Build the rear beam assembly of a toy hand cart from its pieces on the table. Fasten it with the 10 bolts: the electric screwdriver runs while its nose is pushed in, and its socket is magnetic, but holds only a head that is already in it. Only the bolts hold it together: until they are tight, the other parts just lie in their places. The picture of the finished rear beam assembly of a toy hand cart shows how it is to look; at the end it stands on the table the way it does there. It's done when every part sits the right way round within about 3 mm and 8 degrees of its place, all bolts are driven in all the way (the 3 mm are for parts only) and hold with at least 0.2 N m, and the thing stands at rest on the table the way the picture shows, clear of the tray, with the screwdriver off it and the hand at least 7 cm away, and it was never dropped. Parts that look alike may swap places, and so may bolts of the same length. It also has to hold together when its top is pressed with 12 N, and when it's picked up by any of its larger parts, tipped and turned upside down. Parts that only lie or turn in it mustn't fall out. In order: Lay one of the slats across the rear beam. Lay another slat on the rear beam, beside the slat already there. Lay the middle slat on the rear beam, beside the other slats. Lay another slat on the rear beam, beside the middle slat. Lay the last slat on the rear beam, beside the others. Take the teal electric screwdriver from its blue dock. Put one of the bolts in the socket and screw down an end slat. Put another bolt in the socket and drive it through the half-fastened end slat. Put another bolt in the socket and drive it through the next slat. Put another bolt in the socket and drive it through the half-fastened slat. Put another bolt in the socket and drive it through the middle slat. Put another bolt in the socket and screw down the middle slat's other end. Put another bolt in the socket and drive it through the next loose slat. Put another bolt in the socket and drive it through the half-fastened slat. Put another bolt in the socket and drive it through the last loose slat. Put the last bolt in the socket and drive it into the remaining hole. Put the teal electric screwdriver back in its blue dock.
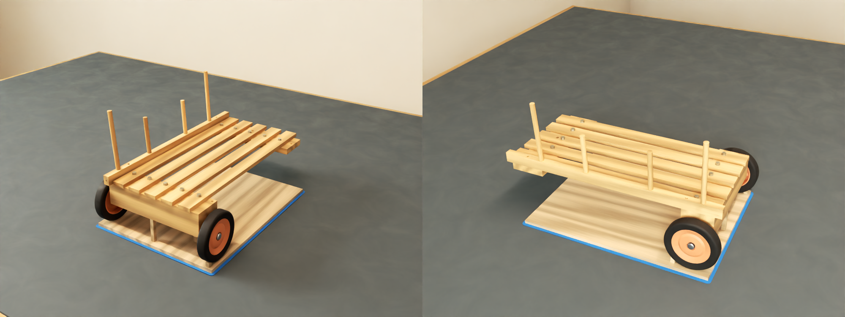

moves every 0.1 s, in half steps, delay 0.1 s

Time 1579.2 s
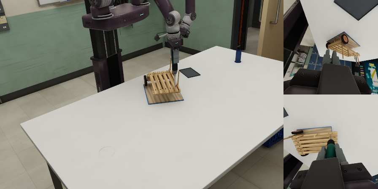C528 R535636595504600501519500402031e494526620 L546648692449576460561500421010e566535718

R498500501
hold
R496500501
R496500499
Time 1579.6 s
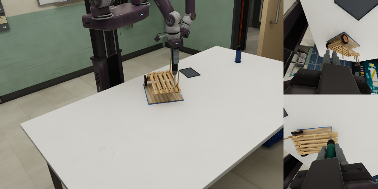C528 R535637595504600500519500402031e495527620 L546648692449576460561500421010e566535718

hold
R498498501
R498498501
hold
